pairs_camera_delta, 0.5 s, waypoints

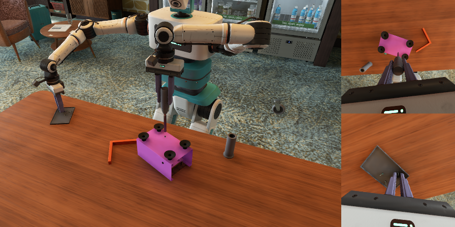R -599 -24 1432, -1 81 59, -64 -45 62, 13. L -22 -53 1005, -1 81 58, -95 -19 25, 32. Base. Camera 837, 0 -81 -59

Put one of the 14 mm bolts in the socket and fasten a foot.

R: position x=+1 y=+1 z=+2 grip=-13 | L: position x=+0 y=+0 z=+0 grip=-10 | base forward=+0 left=+0 turn_left=+0.0
